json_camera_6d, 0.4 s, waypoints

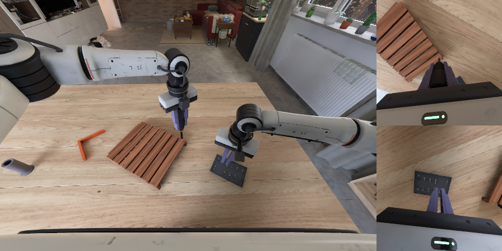R 159 147 531, -1 64 77, -89 -35 28, 8. L -32 -5 543, 0 65 76, 82 -43 37, 29. Base. Head 0 50. Camera 578, 0 -64 -77
{"right": {"position": [0.159, 0.147, 0.531], "rotation": [-0.447, 0.683, -0.577, -0.894, -0.347, 0.283], "gripper": 0.008}, "left": {"position": [-0.032, -0.005, 0.543], "rotation": [-0.567, -0.627, 0.534, 0.823, -0.434, 0.365], "gripper": 0.029}, "base": [0.000, 0.000, 0.000], "head": [-0.001, 0.873]}

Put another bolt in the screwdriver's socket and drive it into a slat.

{"right": {"position": [0.172, 0.176, 0.551], "rotation": [-0.447, 0.683, -0.578, -0.895, -0.343, 0.286], "gripper": 0.009}, "left": {"position": [-0.033, -0.006, 0.542], "rotation": [-0.567, -0.627, 0.534, 0.824, -0.434, 0.365], "gripper": 0.000}, "base": [0.000, 0.000, 0.000], "head": [-0.001, 0.874]}
